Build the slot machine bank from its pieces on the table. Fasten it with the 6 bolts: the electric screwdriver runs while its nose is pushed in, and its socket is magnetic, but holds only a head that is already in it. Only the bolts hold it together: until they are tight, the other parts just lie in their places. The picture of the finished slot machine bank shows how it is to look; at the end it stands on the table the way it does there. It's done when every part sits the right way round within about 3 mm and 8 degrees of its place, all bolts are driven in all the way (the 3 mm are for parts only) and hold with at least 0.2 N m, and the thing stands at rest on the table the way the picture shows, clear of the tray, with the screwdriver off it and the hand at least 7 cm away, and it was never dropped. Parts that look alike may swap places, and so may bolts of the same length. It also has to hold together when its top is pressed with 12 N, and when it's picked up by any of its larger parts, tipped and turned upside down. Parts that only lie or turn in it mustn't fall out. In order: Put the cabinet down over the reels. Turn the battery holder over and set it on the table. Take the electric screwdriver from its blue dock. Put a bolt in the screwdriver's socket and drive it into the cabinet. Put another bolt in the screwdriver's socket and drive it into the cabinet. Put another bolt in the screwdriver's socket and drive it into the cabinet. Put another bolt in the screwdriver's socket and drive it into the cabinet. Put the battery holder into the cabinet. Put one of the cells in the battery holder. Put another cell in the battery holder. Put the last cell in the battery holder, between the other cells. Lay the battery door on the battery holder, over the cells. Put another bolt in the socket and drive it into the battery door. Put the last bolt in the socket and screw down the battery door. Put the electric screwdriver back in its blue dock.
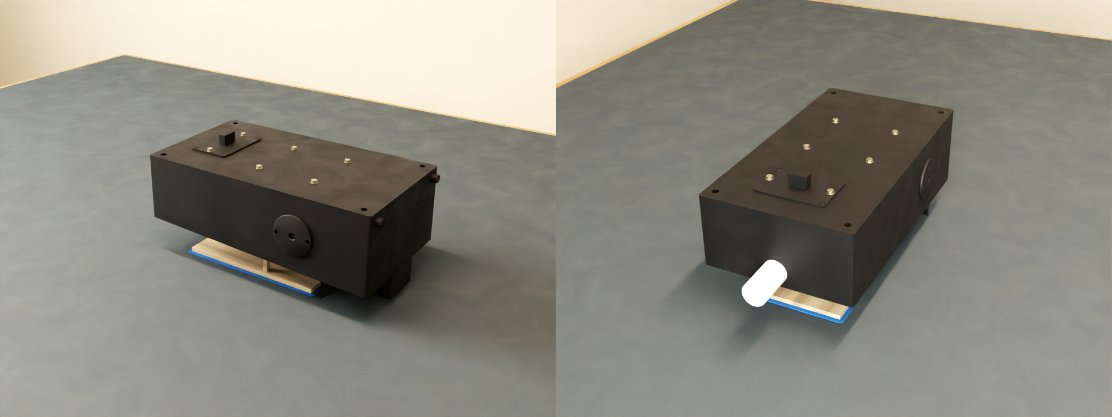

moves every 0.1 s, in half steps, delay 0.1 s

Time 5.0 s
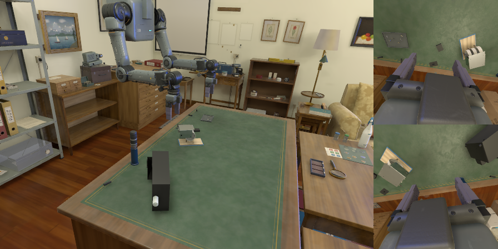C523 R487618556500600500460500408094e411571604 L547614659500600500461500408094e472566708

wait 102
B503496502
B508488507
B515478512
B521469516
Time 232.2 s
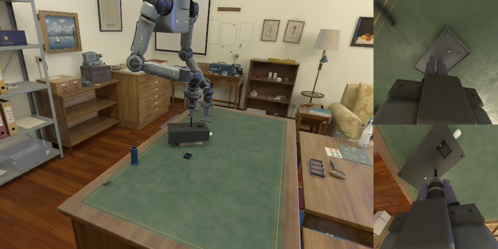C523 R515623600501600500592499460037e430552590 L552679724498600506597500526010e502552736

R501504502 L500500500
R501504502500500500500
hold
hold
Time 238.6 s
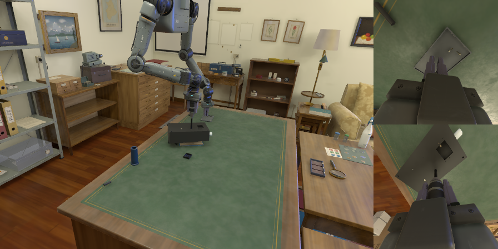C523 R515627600501600500592500460037e432552587 L552679724498600506597500526010e502552736

hold
hold
hold
hold
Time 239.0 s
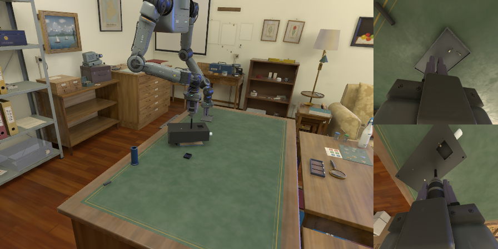C523 R515627600501600500592500460037e432552587 L552679724499600506597500526010e502552736

hold
hold
hold
hold
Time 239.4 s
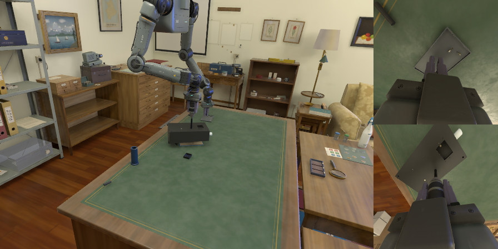C523 R515627600501600500592499460037e432552588 L552679724499600506597500526010e502552736

hold
hold
hold
hold
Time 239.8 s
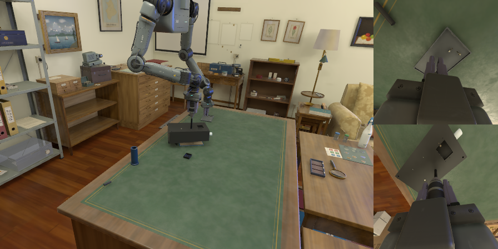C523 R515627600501600500592499460037e432552587 L552679724499600506597500526010e502552736

hold
hold
hold
hold
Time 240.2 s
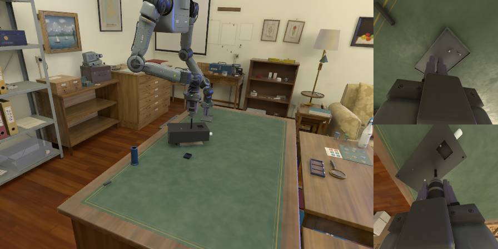C523 R515627600501600500592499460037e432552587 L552679724499600506597500526010e502552736

hold
hold
hold
hold
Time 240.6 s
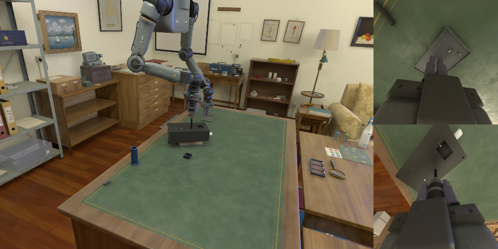C523 R515627600501600500592500460037e432552587 L552679724498600506597500526010e502552736

hold
hold
hold
hold
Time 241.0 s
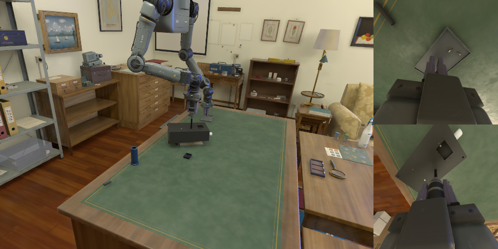C523 R515627600501600500592500460037e432552587 L552679724499600506597500526010e502552736

hold
hold
hold
hold
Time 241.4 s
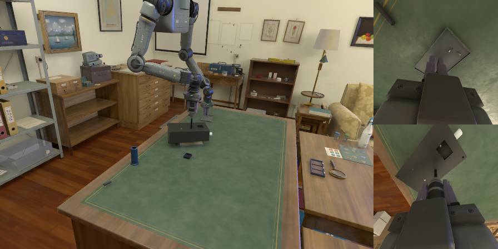C523 R515627600501600500592499460037e432552587 L552679724499600506597500526010e502552736

hold
hold
hold
hold
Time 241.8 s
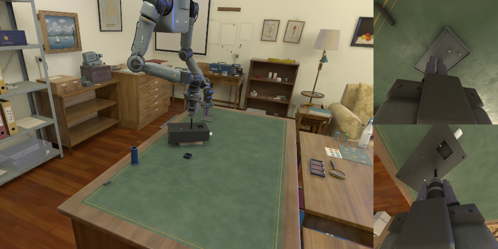C523 R515627600501600500592499460037e432552587 L552679724499600506597500526010e502552736

hold
hold
hold
hold
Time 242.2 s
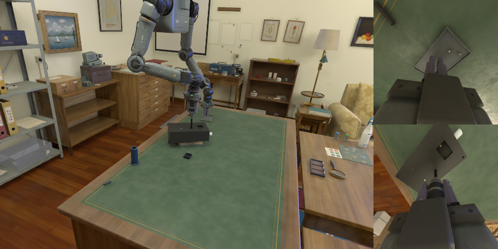C523 R515627600501600500592500460037e432552587 L552679724498600506597500526010e502552736

hold
hold
hold
hold
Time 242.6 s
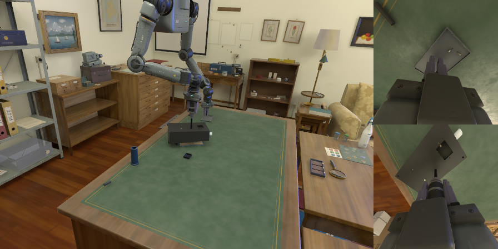C523 R515627600501600500592500460037e432552587 L552679724498600506597500526010e502552736

hold
hold
hold
hold
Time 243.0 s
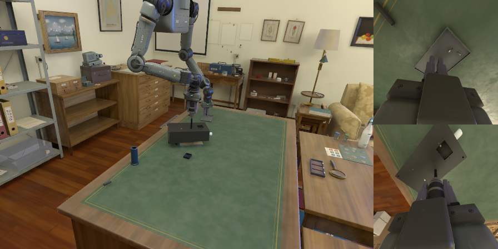C523 R515627600501600500592500460037e432552588 L552679724499600506597500526010e502552736

hold
hold
hold
hold
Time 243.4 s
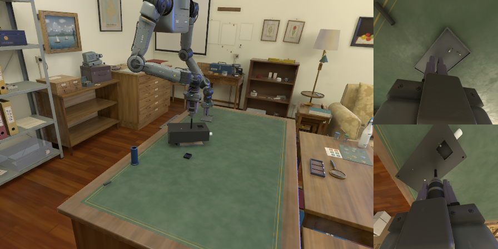C523 R515627600501600500592499460037e432552587 L552679724499600506597500526010e502552736

hold
hold
hold
hold
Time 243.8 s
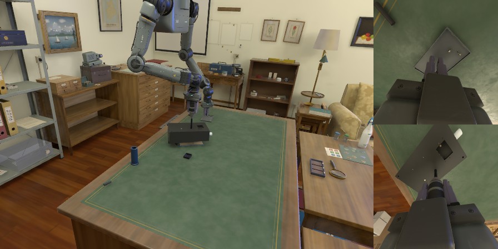C523 R515627600501600500592499460037e432552587 L552679724499600506597500526010e502552736

hold
hold
hold
hold
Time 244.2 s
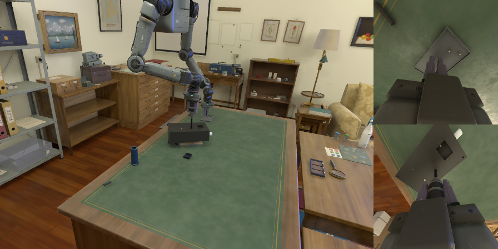C523 R515627600501600500592500460037e432552587 L552679724498600506597500526010e502552736

hold
hold
hold
hold
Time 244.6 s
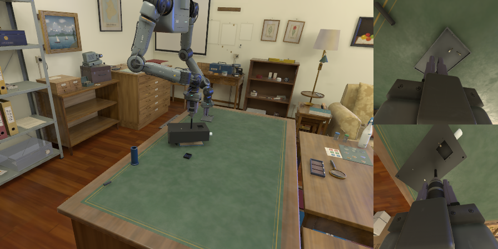C523 R515627600501600500592500460037e432552587 L552679724498600506597500526010e502552736

hold
R498498501 L500506500500506500500
R499488498 L500512500500512500500
R497480499 L500516500500514500500
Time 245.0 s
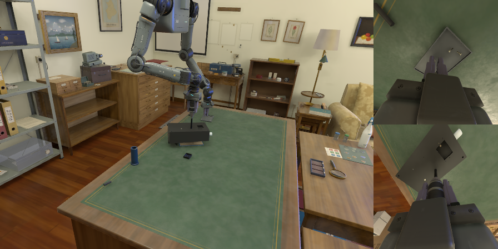C523 R515626600501600500592500460037e431552588 L552680724499600506597500523010e502552736

R499468498 L501518497500514500500
R501464502 L502514499500512500500
R502466499 L503510501500508500500
R500478500 L500508500
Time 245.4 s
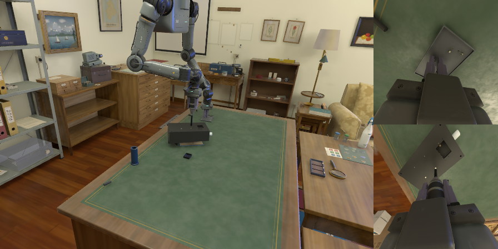C523 R515619600501600500592499460037e430552594 L552684724499600506599500514010e506552735

L497506499
R500498500 L499506498
L500506500
R500498500
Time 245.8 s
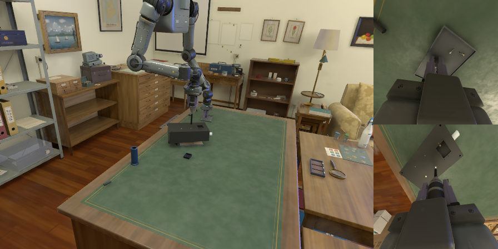C523 R515618600501600500592500460037e430552597 L552685724499600506599500513010e508553734

L500502500500500500490
hold
hold
hold
L500502500
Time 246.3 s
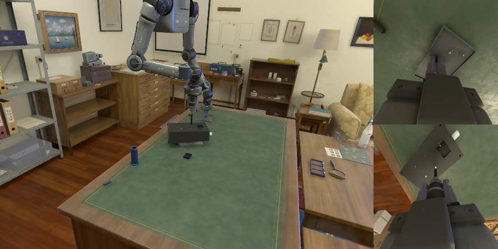C523 R515618600501600500592500460037e430552597 L552685724499600506599500513002e508553733

hold
hold
hold
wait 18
R500492500 L500496500
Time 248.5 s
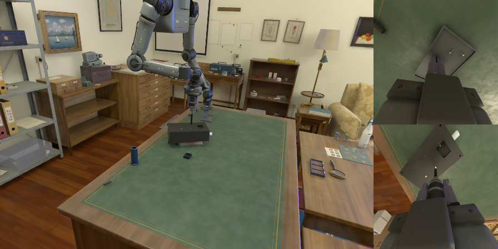C523 R515618600501600500592500460037e430552597 L552685724499600506599500513002e508553733

R501472502502500499500 L500480500
R506464513504502494500 L501462497500502500500
R519484540515508478500 L505450491501508502500
R533508562524516466500 L516448476498516505500e488488527
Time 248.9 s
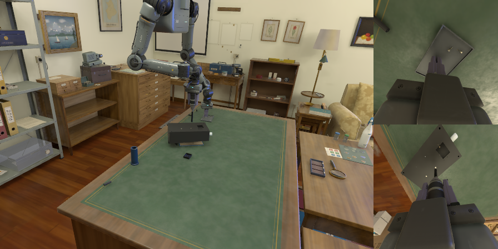C523 R515613602503600502591498459037e429551602 L552681724499600506599500512002e504552737

R541522580533518460500e461484430 L527454451496530511500
R542528588539518455500 L539460433493544514500
R541530589541520454500 L542462425492548517500
R538530588542520456500 L539462424490548517500
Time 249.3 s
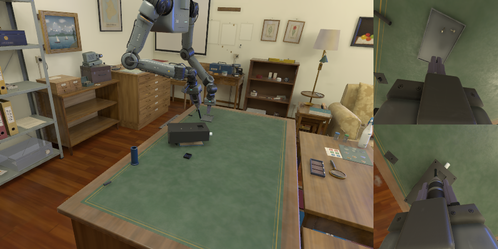C523 R524617618533592522583484446037e421548591 L557670714494600504599506490002e506551739

R540528587544518455500 L542460425489548516500
R537526586545516457500 L542460425488550514500
R536524583544514461500 L542460425487550514500e571500457
R533518571540510466500 L542460425487548514500
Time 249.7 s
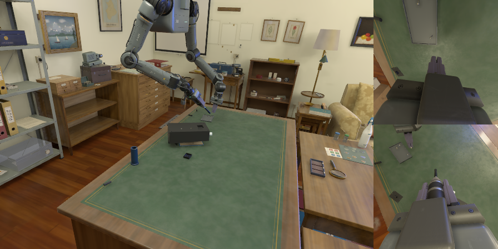C523 R533624637564565541567479429037e421548598 L565661698484599501587515453002e518552732

R524512551528506475500 L544460425484548513500
R510508528518504486500 L536462426484544513500
R504504515510502493500 L524460429485540511500
R502502510505500496500 L511464441488532507500
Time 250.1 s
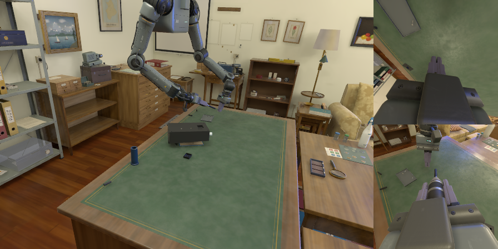C523 R538628649577541549559483421037e428551603 L574652681474596498562515423002e533551720

R502500506503500497500 L495476463493516505500
R502500504504500498500 L484488483
L485494491
L493496494
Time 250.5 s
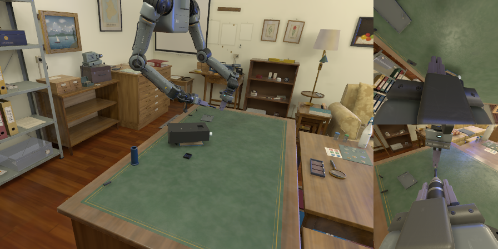C523 R539628651578537550558484420037e430551603 L574646672470595497550513414002e537550714

L497498497
L497500499
hold
hold
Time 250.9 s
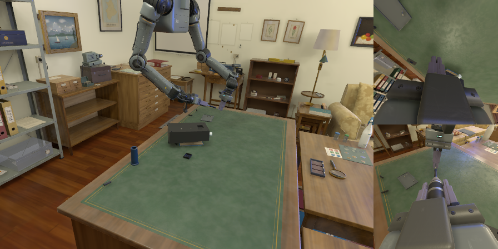C523 R539628651578537550558484420037e430551603 L572646671469595496550513414002e536551714

hold
L500500500
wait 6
L494496496
L484488489
L480486485
L481488486
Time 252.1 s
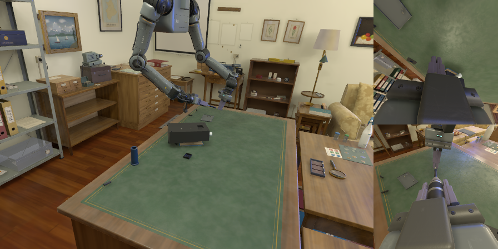C523 R539628651578537550558484420037e430551603 L571645670470595496550513414002e534551714

L484490489
L491494493
L493494494
L496494495
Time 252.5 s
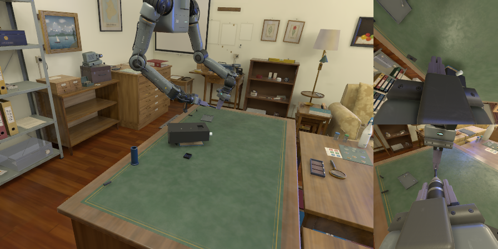C523 R539628651578537550558484420037e430551603 L567643668470595496550513414002e531552713

L494498496
L494498496
L494498496
hold
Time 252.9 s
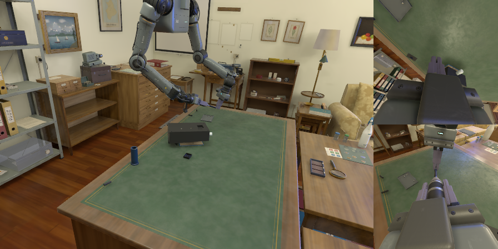C523 R539628651578537550558484420037e430551603 L566642667470595497550513414002e530553713

hold
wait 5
L498500496
L497502497500500500500
L497502497502500499500
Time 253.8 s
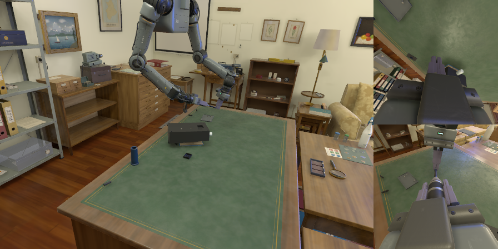C523 R539628650578537550558484420037e430551603 L566642667470595497550513414002e530553713

L497500497503502497500
L498498496503502492500
L499498498505502491500
L497498499505502491500
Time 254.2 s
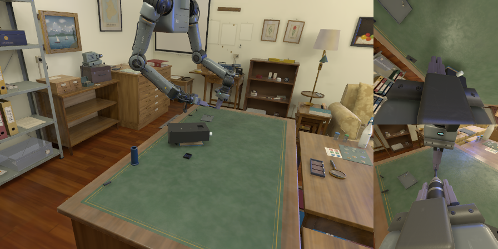C523 R538628650578538550559484420037e430551603 L566642667474597500550513414002e528553714

L498496496503500492500
L497496497502500495500
R503500503494498496500
R503500503484494489500 L497500497500502500500
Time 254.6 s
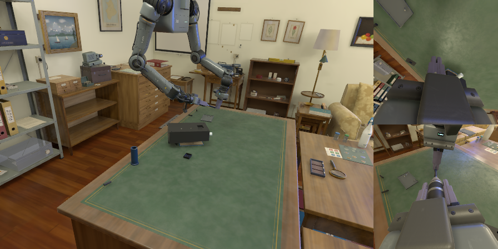C523 R538628650578537550559484421037e430551603 L566641667480598503550513415002e526553716

R503500501475488482500
R504498500463480475500 L496498495
R504498500454478470500
R503500501453476468500
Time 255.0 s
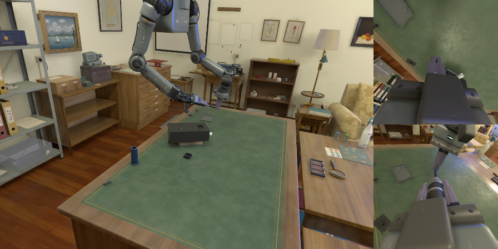C523 R538628650578537550562458434037e430552599 L566641667480598504550513414002e525554716

R503500501451476467500e510504478
R504500500451476467500 L498498494
R505500502452476469500
R503498501453476468500 L498498496
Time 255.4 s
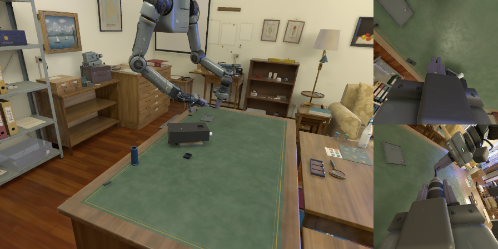C523 R538629650578537550557424468037e431552594 L565641667480598504550513414002e525553716

R503500501460480474500
R503500501475488482500
R503500501491496495500
R503498501507502506500
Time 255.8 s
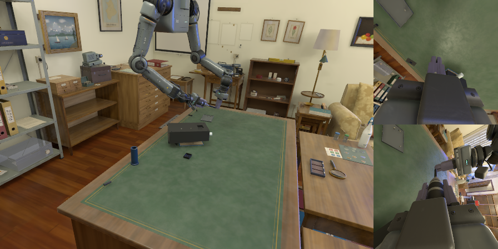C523 R538629650578537551546411494037e433552589 L565641667480598504550513414002e525554716

R503498501516506511500
R503500501518510512500
R503500503518510512500
R503500503518510512500
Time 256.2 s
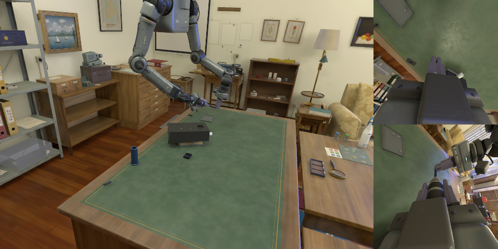C523 R538629650578537551552416482037e432552590 L565641667480598504550513414002e525554716

R504500500518508512500
R503500501519508514500
R503498501513506510500
R503500503500500500500
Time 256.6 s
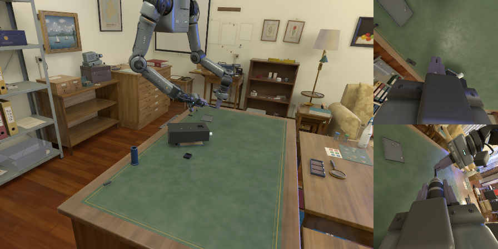C523 R538629650578537551557425468037e432552592 L565641667480598504550513414001e525554716

R503500501491496493500
R503500501484492489500
R503500501482492488500
R503500501484492489500 L498500496
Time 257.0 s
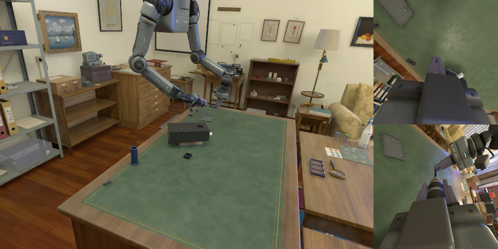C523 R538629650578537551554419476037e432552592 L565641667480598504550513414001e525554716

R503500501488494492500
L498498496
hold
hold
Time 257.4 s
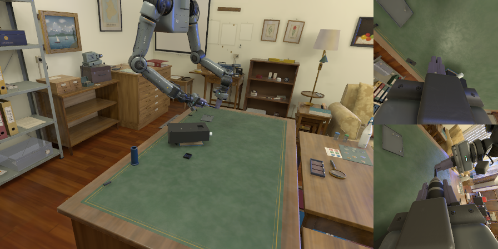C523 R538629650578537551551415484037e432552590 L565641667480598504550513414002e525554716

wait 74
L497502499498500501515
L497502499498500501508
hold
L498498496
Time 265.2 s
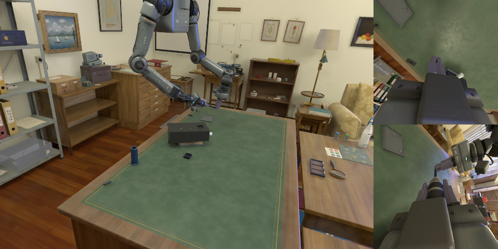C523 R538629650578537551551416484037e433552590 L565641667480598503550513414002e525554716

hold
hold
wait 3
R500498500
hold
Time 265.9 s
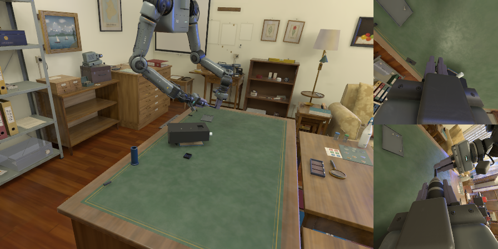C523 R539629650578537551551415484037e433552591 L565641666480598503550513414010e525554716

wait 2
R491494495 L509504507
R481488486 L520512515502498499500
R476488475504504509500 L517520534505494496500
R479488466511510519500 L505524552508488492500
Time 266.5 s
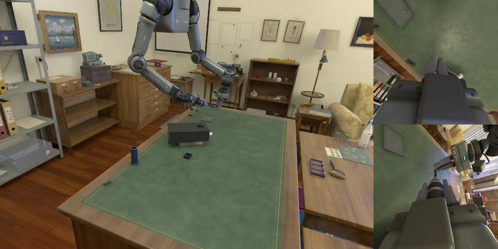C523 R536628649578537550551416484037e430551589 L567642668480598503550513415010e527553717

R480488459518516531500e461484495 L492532573512482488500
R482486449522522541500 L489538585515480485500
R483486444522528545500 L487540591515478485500e481486573
R482486443522530545500 L488540592514476483500
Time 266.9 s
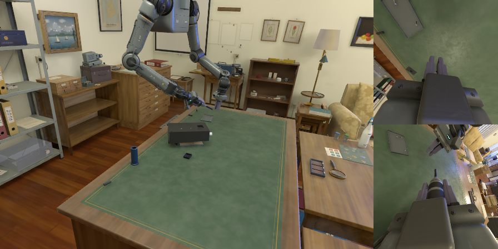C523 R532625640573549547566433467037e422548587 L567650683487599510561516423010e523552728

R483486444522534545500 L488540594514476481500
R483486444521536543500 L486540593514478481500
R483488451518538542500 L486540593514478481500
R484486452518540542500 L486540593513478479500
